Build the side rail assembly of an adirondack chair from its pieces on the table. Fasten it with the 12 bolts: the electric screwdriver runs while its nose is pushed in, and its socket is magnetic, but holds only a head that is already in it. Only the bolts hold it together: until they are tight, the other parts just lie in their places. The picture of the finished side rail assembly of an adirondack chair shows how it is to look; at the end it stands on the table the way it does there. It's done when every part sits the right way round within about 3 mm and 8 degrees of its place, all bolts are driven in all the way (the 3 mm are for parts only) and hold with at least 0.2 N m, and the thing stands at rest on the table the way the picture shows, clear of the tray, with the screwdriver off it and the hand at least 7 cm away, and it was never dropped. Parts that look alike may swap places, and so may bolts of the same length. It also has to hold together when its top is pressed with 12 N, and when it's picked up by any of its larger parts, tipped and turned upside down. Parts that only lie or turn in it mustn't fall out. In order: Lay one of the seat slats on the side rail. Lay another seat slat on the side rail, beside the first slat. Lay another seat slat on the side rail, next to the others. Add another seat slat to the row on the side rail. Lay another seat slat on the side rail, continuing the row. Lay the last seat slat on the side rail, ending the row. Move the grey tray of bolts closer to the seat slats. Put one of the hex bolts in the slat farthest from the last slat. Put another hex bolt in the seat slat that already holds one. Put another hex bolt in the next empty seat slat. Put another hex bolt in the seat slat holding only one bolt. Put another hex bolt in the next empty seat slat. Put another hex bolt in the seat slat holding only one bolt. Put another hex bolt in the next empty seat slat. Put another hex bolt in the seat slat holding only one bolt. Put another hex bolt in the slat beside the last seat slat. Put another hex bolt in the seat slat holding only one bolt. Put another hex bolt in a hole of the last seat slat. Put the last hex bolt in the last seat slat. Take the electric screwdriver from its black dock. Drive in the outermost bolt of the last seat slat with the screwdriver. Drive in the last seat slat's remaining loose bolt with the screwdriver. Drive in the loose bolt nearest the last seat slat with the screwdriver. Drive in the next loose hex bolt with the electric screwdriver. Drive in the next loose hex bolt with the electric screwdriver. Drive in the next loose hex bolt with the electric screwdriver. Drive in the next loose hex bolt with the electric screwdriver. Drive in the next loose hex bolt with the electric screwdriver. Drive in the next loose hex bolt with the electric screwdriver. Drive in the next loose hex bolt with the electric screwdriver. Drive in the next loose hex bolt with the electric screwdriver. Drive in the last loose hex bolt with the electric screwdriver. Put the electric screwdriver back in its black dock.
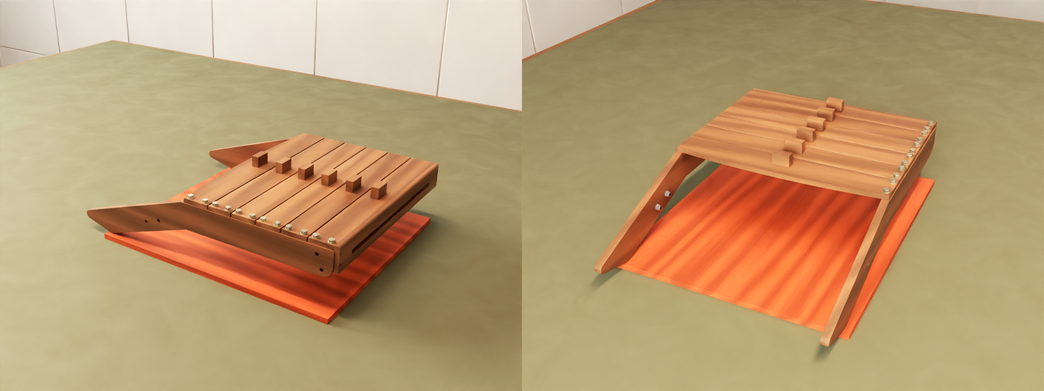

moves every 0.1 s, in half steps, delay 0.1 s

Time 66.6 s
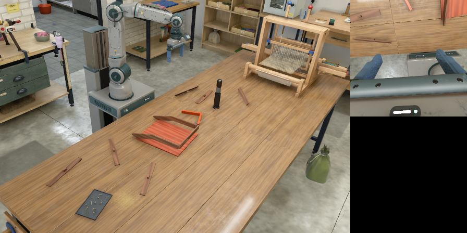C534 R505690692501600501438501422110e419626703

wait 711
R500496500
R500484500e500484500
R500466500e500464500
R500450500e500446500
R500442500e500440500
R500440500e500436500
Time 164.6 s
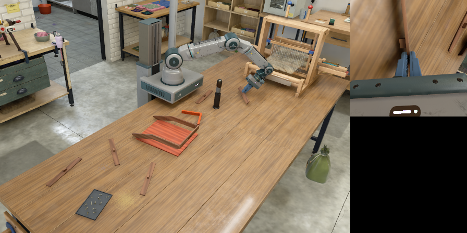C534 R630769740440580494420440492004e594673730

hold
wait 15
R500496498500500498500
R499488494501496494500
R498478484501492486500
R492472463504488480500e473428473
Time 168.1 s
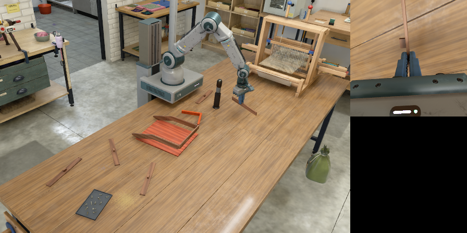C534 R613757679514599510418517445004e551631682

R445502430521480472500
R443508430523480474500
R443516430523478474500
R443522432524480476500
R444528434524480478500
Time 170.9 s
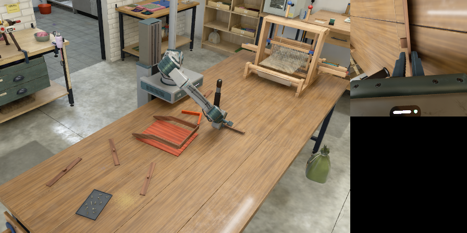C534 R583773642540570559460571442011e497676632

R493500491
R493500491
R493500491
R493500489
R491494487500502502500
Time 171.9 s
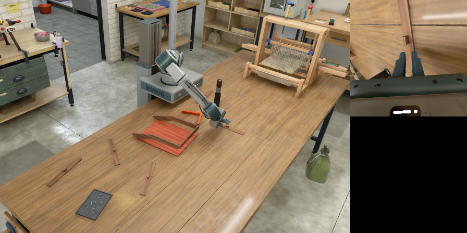C534 R580768636543574551451567444011e493670635

R506492497489534511525
R512496499489534513500
R510498499488536515500
R510498499490534515500
R508498499492534515500
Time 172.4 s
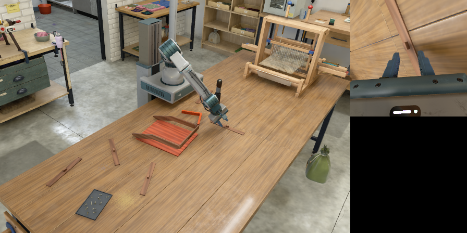C534 R582766636546584528428554457036e499653642

R506498499492534515500
R506498501492536517500
R508498501492536517500
R508498501494534518500
R506498501496534518500
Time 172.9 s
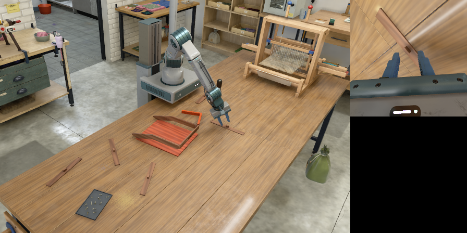C534 R584766636539591509411541479036e515641652

R504496500498534518500
R506496501498534518500
R506496503498534518500
R506498505500536518500
R504498504502536518500
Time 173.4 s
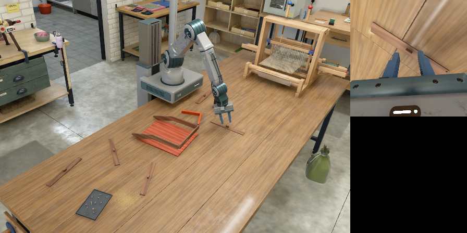C534 R585765636526596498404526508036e533634665

R504498502502534518500
R506494503502534516500
R506494505504534517500
R504496504504534517500
R506498505504532517500
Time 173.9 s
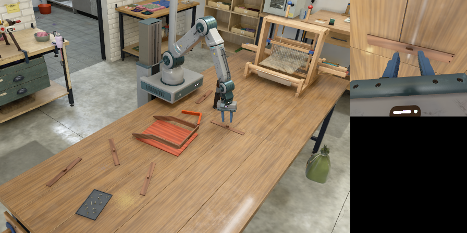C534 R587764637513599496407513534036e545632674

R505500507507530515500
R504504504507526511500
R502510502505520509500
R500522502503512506500
R502526502502508504500
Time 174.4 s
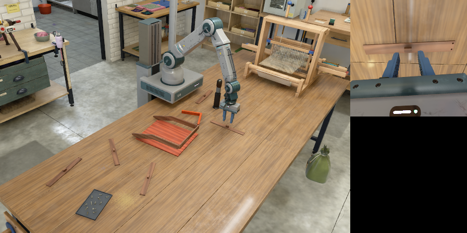C534 R588765639502600500417501555036e556636679

R500520500
hold
hold
hold
hold
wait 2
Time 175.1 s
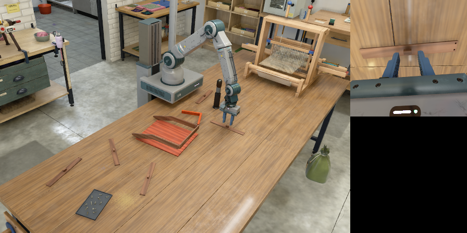C534 R588768639501600500418501557036e557638679

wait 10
R500504500
R500518500
R500530498
R500532498500498500500
R502524498
hold
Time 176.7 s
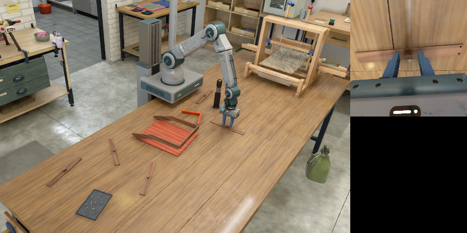C534 R588774639501600500417501556036e559642676

hold
R500500500500500500464
hold
R500500500
hold
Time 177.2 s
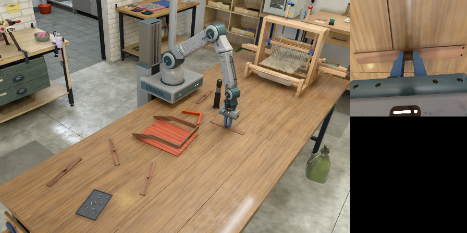C534 R588774639501600500417501556017e560642676

hold
R500496500
R500492498
R500484500
R500480500
R500484500
R500492500
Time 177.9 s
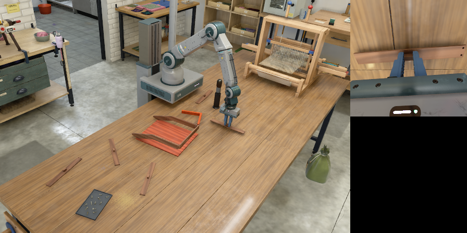C534 R588771639501600500417501556017e559640677

hold
hold
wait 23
R498486498500496500500
R494468495500488500500
R483450488500480500500
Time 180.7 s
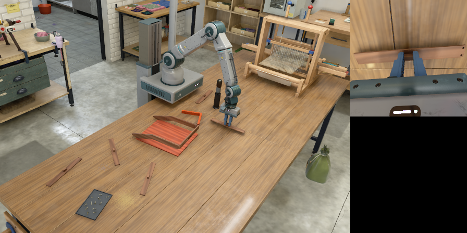C534 R588770638501600500417501555017e558639678

R468442481502472500500
R453436471502466500500
R443434464500462500500
R440434460500460500500
R438438458500460500500
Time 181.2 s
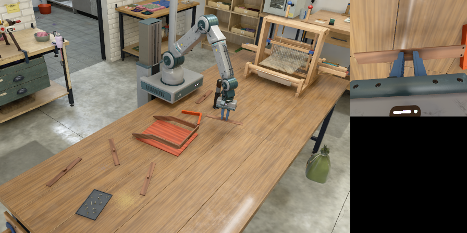C534 R578754632501600500404501530017e543628678

R440448458500460500500
R440458458500460500500
R442470460502460500500
R442480460502460500500
R443492462500460500500
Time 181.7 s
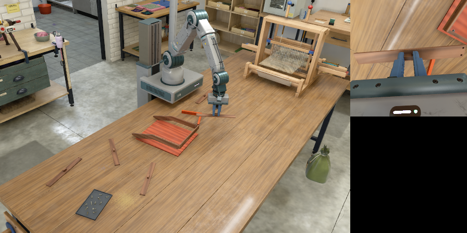C534 R563743621501600501400501495017e530624676

R443496462500460502500e460502478
R445500462500460502500
R446502460500460500500
R445506462500460500500
R445506462500460500500
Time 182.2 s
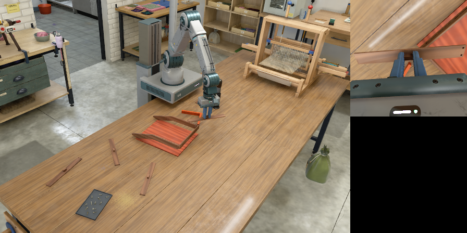C534 R549742611500600501408501460017e521626670

R445508462500460500500
R445510462500460500500
R445512462500460500500
R447512463498462500500
R451514467500464500500
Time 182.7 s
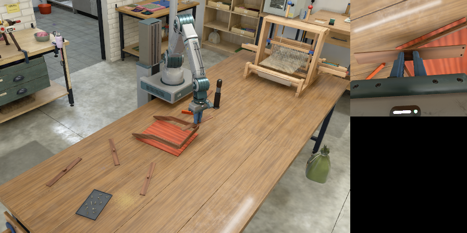C534 R537744602500600501425500433017e514628664

R455514469500466500500
R460520474500470500500
R466526477498476500500
R477530486498486500500
R491532493500494500500
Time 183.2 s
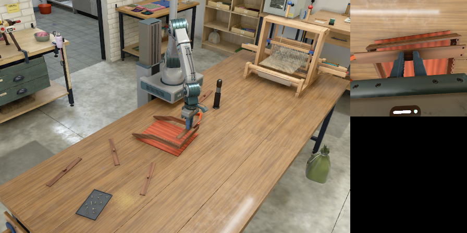C534 R526749595500600501447500415017e507633658

R498522498
hold
R500500500
hold
hold
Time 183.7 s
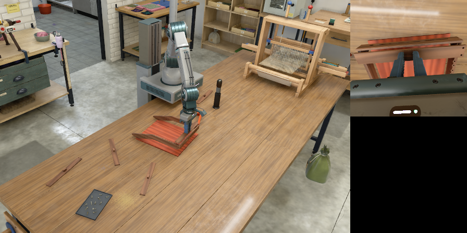C534 R525753594500600501449500414017e506635656

hold
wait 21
R500502500
R498504500500498500500
R498506500
R498508502
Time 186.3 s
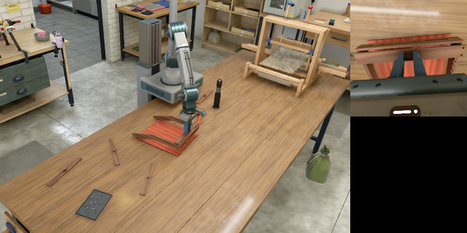C534 R524754594500600501449500414017e506636656

R500510502
R502508502
R502506500
R504504498
R502504498
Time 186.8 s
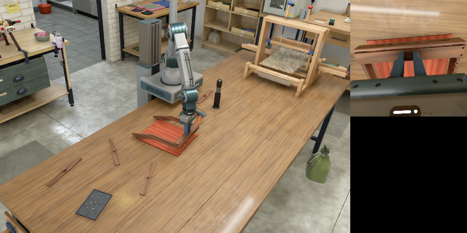C534 R525756594500600501450500414017e507637655

R502504498
hold
hold
hold
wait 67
R500500500500500500519
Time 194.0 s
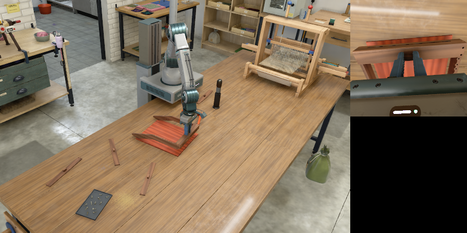C534 R525756594499600500450500414017e507637654

hold
hold
hold
R500494500
R500482500
R504468500500498500500
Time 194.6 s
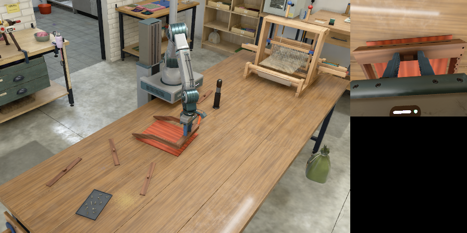C534 R525756594499600500450500414036e507636655

R510458501500496500500
R530456501500492500500
R558458500500486500500
R584464500500480500500
R602468500500476500500
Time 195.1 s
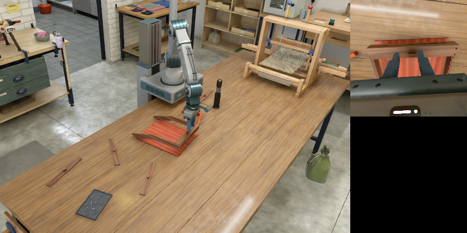C534 R531747594500600500454500411036e509633658

R607470499500476500500
R602474500500478500500
R593478499498480500500
R578480500498482500500
R566484501500486500500
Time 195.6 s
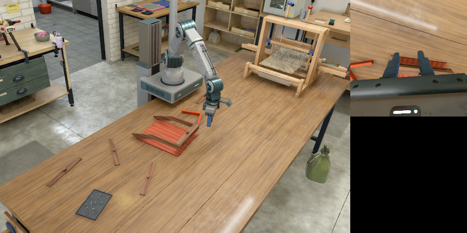C534 R556739594499600500473500404036e519634659

R554488499500488498500
R538492500500492498500
hold
hold
hold
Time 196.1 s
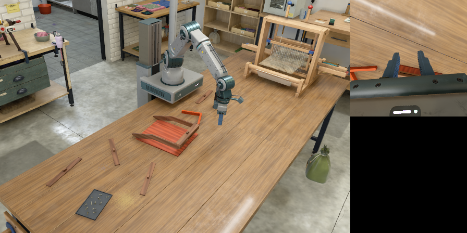C534 R568737594500600500481500402036e524636658

R500500500
hold
R496500498 B499500496
R490500495500502500500 B497500489
R479500490500504500500 B494500481
R467498485500506500500 B492500473
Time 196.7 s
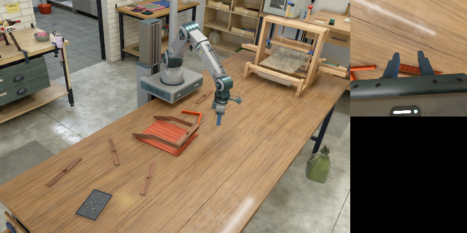C534 R564737593500600500479500402036e522636658

R462498482500506500500 B490500466
R463500484500508500500 B489500460
R465500486500508500500 B487501454
R467500489500506500500 B485501448
R467500491500506500500 B483501442
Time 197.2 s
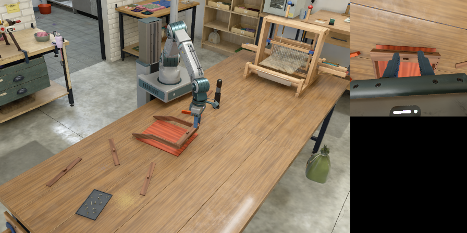C534 R532737585500600500461500408036e506636658

R469500493500506500500 B481501437
R469498493500506500500 B479501432
R468498495500504500500 B478501427
R470500499500504500500 B477502422
R474500501500504500500 B476502418
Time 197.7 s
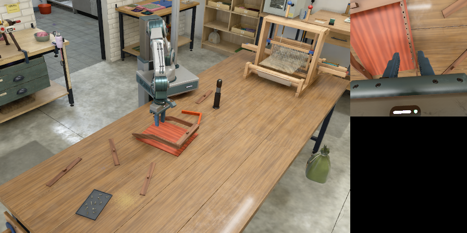C534 R481736587500600500437500422036e479637663

R476500502500506500500 B475502415
R480498502 B475502414
R486500503 B474502411
R488500503500502500500 B473503409
R489500505 B473503407
